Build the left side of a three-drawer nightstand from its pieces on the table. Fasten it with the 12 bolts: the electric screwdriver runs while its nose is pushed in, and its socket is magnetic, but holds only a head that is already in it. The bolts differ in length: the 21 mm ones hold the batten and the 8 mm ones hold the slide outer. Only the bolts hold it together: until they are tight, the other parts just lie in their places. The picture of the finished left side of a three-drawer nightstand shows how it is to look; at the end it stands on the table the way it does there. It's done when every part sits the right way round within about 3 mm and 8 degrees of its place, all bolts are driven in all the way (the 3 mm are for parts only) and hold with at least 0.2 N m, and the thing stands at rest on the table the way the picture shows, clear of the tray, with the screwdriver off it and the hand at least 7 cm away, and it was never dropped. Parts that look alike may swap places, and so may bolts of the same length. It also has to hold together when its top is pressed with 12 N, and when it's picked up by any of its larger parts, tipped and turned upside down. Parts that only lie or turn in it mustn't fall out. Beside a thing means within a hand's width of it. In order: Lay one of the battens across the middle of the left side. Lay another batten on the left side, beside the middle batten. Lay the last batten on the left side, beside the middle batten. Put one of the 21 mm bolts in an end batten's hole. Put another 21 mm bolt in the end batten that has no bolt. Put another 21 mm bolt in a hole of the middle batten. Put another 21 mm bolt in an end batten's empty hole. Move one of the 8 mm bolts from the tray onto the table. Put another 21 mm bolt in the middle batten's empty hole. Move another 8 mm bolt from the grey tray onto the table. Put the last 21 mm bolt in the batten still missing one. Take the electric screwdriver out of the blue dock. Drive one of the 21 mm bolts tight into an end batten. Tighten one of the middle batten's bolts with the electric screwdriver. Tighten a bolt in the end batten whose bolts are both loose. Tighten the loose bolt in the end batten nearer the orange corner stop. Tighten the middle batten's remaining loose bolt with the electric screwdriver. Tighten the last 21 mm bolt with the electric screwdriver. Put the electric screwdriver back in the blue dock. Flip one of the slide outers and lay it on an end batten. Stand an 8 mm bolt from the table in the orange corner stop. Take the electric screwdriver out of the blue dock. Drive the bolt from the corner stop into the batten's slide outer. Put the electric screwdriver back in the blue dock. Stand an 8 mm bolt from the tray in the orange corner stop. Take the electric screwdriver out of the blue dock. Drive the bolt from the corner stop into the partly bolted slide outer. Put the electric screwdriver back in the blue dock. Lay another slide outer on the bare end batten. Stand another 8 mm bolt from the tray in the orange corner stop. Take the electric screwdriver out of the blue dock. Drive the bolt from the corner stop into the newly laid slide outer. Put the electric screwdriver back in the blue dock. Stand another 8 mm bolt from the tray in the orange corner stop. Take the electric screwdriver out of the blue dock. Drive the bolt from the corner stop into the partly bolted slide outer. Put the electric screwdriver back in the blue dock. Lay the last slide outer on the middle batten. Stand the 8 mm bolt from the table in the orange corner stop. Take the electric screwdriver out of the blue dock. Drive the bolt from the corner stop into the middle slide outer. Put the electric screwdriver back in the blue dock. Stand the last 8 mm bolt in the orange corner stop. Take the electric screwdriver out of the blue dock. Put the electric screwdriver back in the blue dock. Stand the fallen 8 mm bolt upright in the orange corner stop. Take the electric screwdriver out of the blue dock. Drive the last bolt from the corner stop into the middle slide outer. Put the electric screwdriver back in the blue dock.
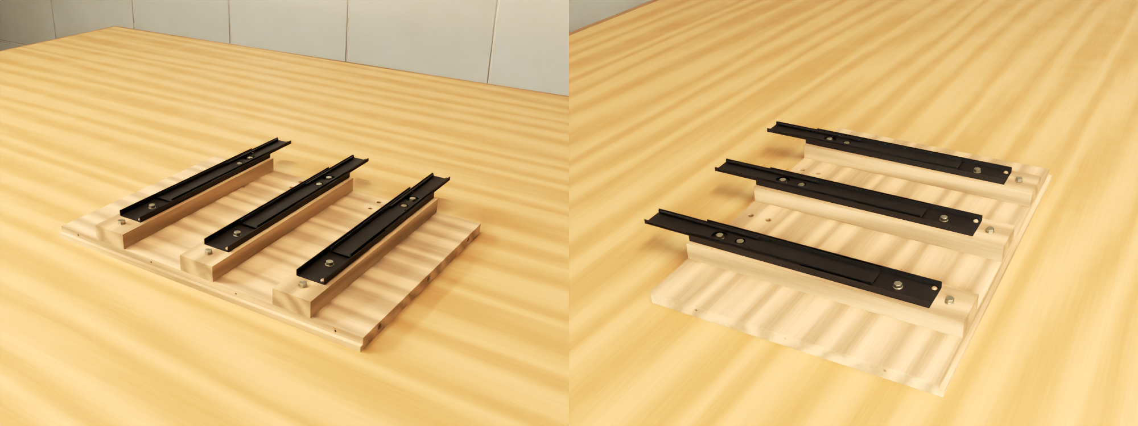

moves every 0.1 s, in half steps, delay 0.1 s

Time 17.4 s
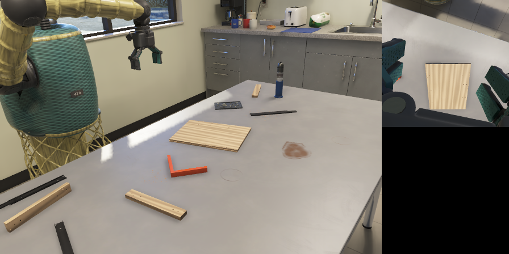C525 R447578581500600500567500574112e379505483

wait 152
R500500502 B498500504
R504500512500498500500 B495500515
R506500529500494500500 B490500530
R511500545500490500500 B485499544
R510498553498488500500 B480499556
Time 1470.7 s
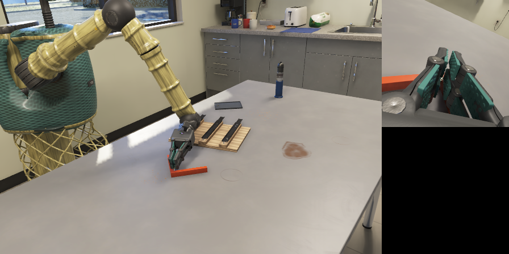C525 R475641481473526407404499528006e434520537

R496500501
R496500501
R496500499
R500500500
hold
hold
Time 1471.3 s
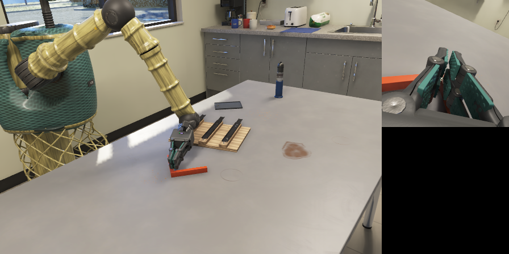C525 R475641481473526407404500528006e434520537

hold
hold
hold
R500498500
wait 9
R500500500
R502500498
hold
R502498498
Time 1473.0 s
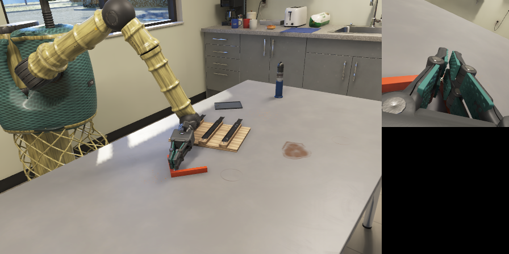C525 R475641481473526407404499528006e434520537

R499498496
hold
R500498498
hold
hold
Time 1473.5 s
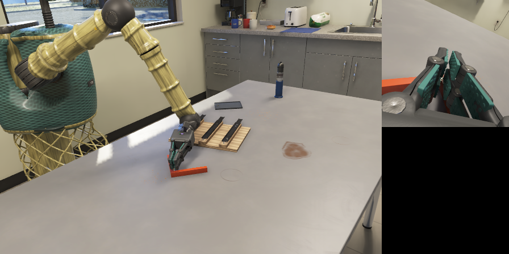C525 R475641480473526407404499528006e434520537

R500500498
R502500498
R500500500
hold
hold
hold
hold
hold
hold
R500500500
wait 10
R500500500
hold
R500502500
hold
R498500500
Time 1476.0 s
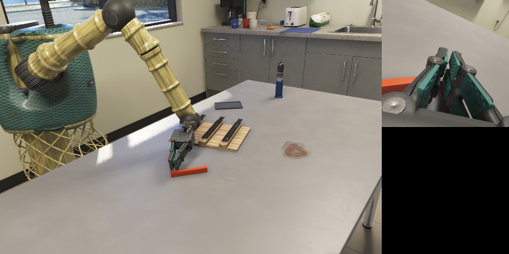C525 R475641480473526407404499528006e434520537

R498500500
hold
R500502500
hold
R500502498
R500502498
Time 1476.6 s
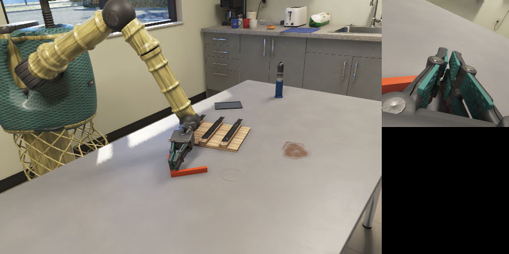C525 R475642480473526407404499528006e434520537

R500498500
hold
hold
hold
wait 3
R500500498500500500515
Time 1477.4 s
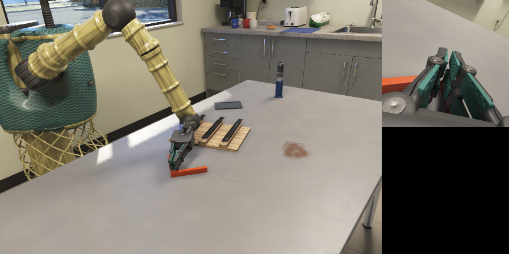C525 R475641480473526407404499528006e434520537

R500500498500500500503
R500500498500500500506
hold
R500498502
hold
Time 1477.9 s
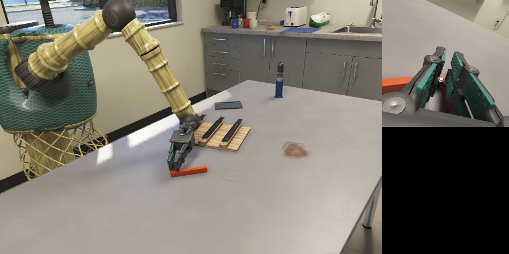C525 R475641480473526407404499528013e434520537

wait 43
R500498502
R498492500
R498486500
R498480502
R500472502
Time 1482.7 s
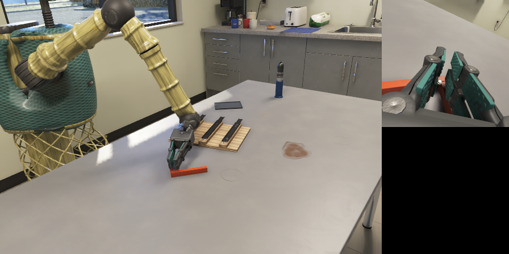C525 R475639480473526407404499528013e433518538

R502456500
R502440500e474456500
R498426500
R498418500e462442501
R500414500
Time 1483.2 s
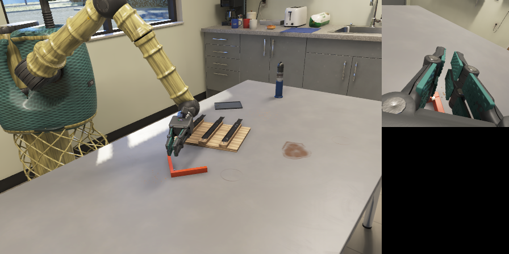C525 R475622480473526407404499528013e426505538

R502412500e460444506
R502410502
R503410504e457446508
R501408506
R499410504e455450511
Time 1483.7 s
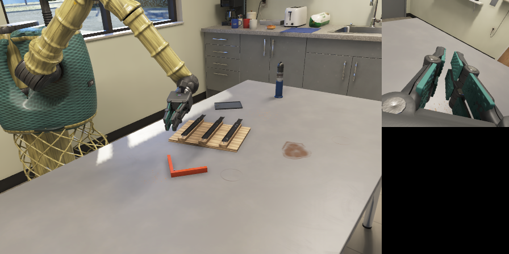C525 R476600480473527408404499528013e416493540

R498422502
R500438500
R500456500e478478503
R498472500
R498488500
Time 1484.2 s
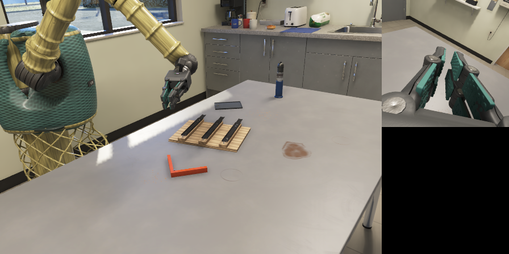C525 R475582480473527408404499528013e406482542

hold
hold
hold
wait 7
B500500501
R505498505500498500500 B500500506
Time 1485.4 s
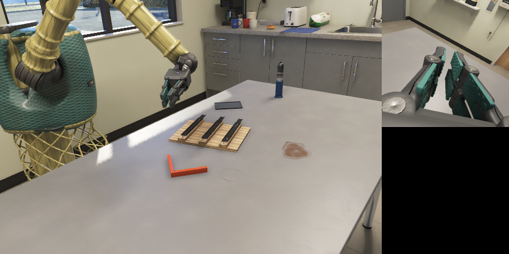C525 R475582481473526407404499528013e406482543

R517498518500496500500 B500500516
R531498536500494500500 B500500527
R542500551500492500500e520508523 B500500536
R544500554498492500500 B500500545
R540500551500492500500 B500500555
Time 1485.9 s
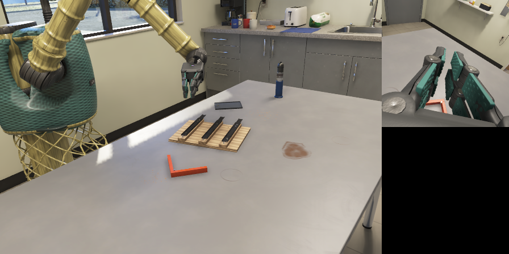C525 R499582510489526404401499512013e419483559

R536500553500492500500e512508527 B500500562
R528496553500492500500 B500500568
R520498544500492500500 B500500573
R515498536500494500500 B500500577
R511500531500496500500 B500500578
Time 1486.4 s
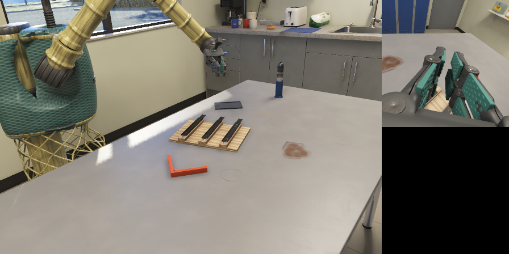C525 R529581568517526405402499482013e434485588

R505500521 B500500578
B500500577
R498498498 B500500574
R497498490e502498488 B500500570
R497498480500502500500 B500500565
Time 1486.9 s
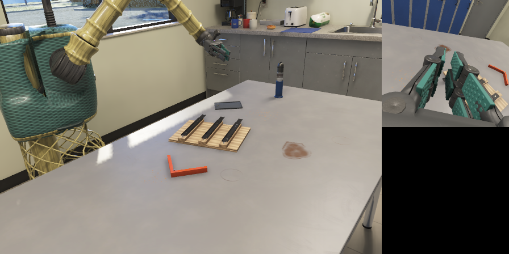C525 R539582636545526415412499453013e443485627

R500500470 B500500559
R502500459500504500500 B500500551
R503500449500506500500 B500500541
R506500441500508500500e510494468 B500500531
R509498436500508498500 B500500522
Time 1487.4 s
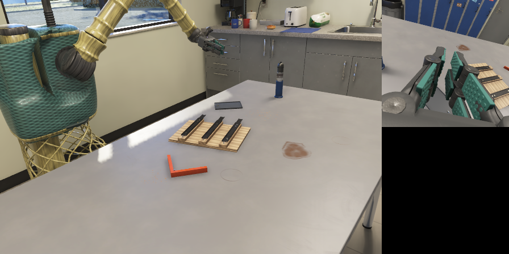C525 R537582669558526423420499440013e443484649

R509498434500508498500e511492464 B500500511
R506498432500510500500 B502500503
R507500436500508502500 B509500500
R506502459500506500500 B518500499
R504502483500504500500 B527500499
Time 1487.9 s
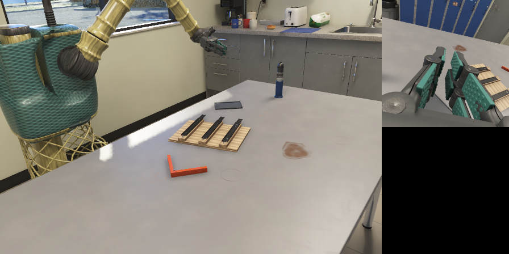C525 R541581660554526420417500444013e449482647

R501502496 B535500499
R499500496 B542500499
B549500499
B555500499
B559500499
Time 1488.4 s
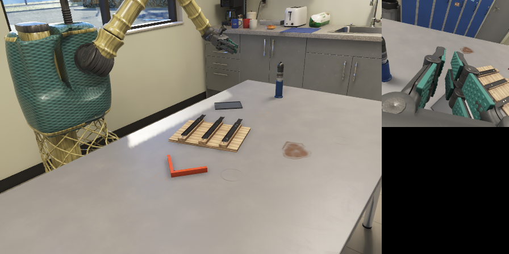C525 R560581674553526419417499445013e468481662

B563500500
R501498504 B566500500
R501500506 B566500500
B566500500
B565500499
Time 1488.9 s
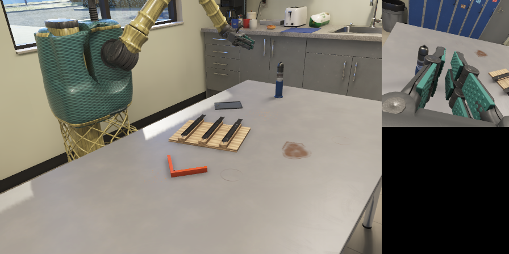C525 R585582695553526419417499445013e490482680

R500500498e505500493 B561500499
R500498498 B557500500
R498498500 B552500500
B547500500
B539500500
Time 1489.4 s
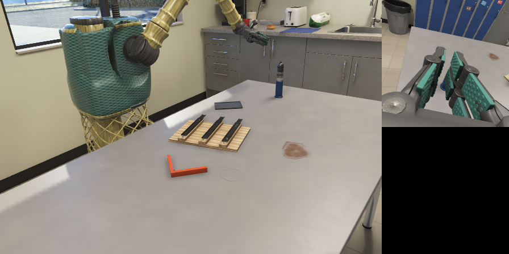C525 R611582716553526419416499445013e519482703

R498498498 B531500500
B523500500
B514500500
B505500499
R497496490 B501500494
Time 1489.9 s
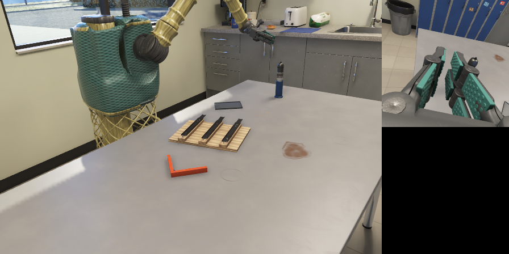C525 R620582723553526419416499445013e527482710

R498496474500502500500 B500500484
R503500453500506500500 B499500473
R505502437500508500500e507496465 B499500463
R498498432500508500500 B500500454
R494498432500508500500 B500500445
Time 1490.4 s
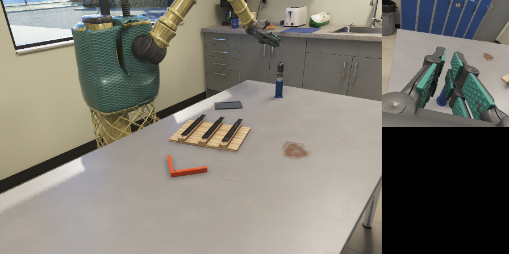C525 R620582684538526411408499460013e528480688

R493500438500508500500e501494465 B500500437
R490498443500508500500 B500500431
R487500451500508500500 B499500427
R487498466 B500500424
R488496475500504500500 B500500422
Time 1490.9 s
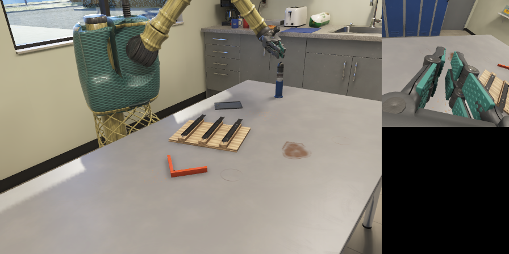C525 R604582620510526404401499489013e521479656

R492498485 B500500422
B500500423
R500498502 B500500426
R506498511e504502499 B500500431
R515498522498496500500 B500500437
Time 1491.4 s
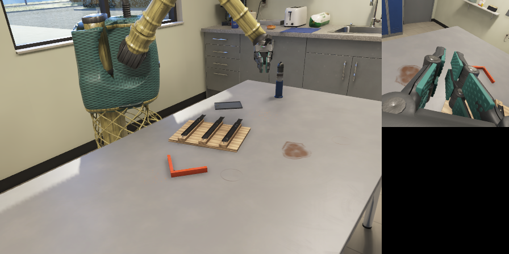C525 R569582562481527406402499520013e500479621

R522500529498494500500 B500500445
R529498536500494500500 B500500453
R536498541500494500500e515506518 B500500462
R541500543500492500500 B500500472
R547500546500492500500 B500500482
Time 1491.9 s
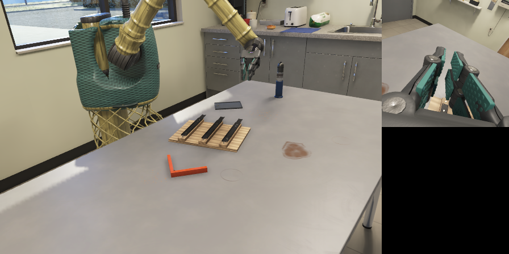C525 R549582540469526409405499532013e484480605

R552498549500492500500e524508527
R550498549500492500500
R538500539500492500500
R524500523
R509498509
